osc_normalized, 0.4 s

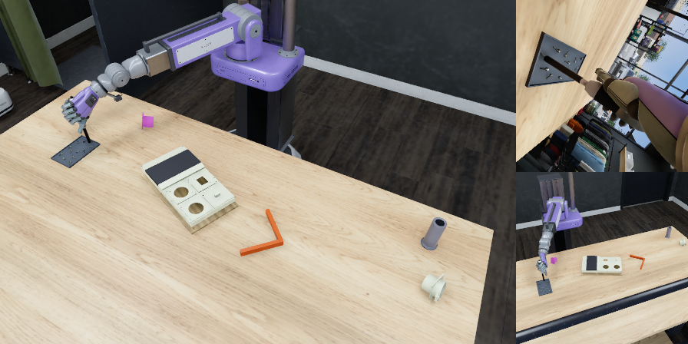R 725 -331 137, 41 -85 -33, 86 48 -17, 0, tips 65 96 79, 22 48 89, 5 38 83, -11 36 79, -28 39 74. Base. Camera 1426 809 1021, -62 -33 -71, -48 88 1

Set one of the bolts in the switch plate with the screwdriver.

[-0.092, -0.001, 0.005, -0.005, 0.002, -0.427, 1.00, 0.000, 0.000, 0.000, 0.000, 0.000, 0.000, 0.000, 0.000, 0.000, 0.000, 0.000, 0.000, 0.000, 0.000, 0.000, 0.000, 0.000, 0.000]
